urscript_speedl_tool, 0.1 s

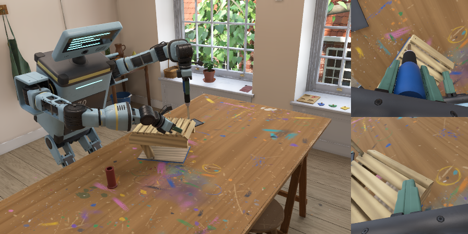R -19 681 1383, 69 60 40, 50 0 -86, 0. L 30 531 1541, 3 100 1, 12 1 -99, 36. Base. Camera 868, -2 40 92, 100 6 0

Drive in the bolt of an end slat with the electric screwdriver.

speedl(in_tool([0.000, 0.000, 0.000, 0.00, 0.00, 0.00]), a=5) # right
rq_move(255) # right
speedl(in_tool([0.000, 0.000, 0.000, 0.00, 0.00, 0.00]), a=5) # left
rq_move(194) # left
set_base([0.000, 0.000, 0.00])
